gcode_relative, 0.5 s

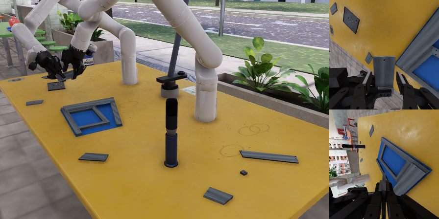R 527 -145 166, -28 77 -57, 19 -54 -82, 5. L 483 -147 183, 25 -43 -87, -31 81 -49, 54. Camera 914 1144 536, -56 -73 -39, -79 61 0

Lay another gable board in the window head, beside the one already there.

T1 G91 G1 X0.0 Y0.1 Z0.0 A0.0 B0.0 C0.0 S0.4
T2 G91 G1 X0.1 Y-0.8 Z-1.6 A0.0 B0.0 C0.0 S49.8
